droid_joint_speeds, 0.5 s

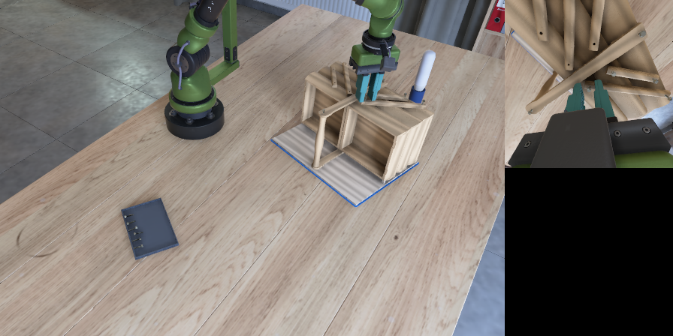R joints -10 25 10 84 -29 84 -142, 440 134 954, 0 0 -100, 68 73 0, 20. Camera 708 -728 1533, -41 59 -69, 82 57 1

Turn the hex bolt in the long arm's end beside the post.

[0.00, 0.00, 0.00, 0.00, 0.00, 0.00, 0.00, 1.00]
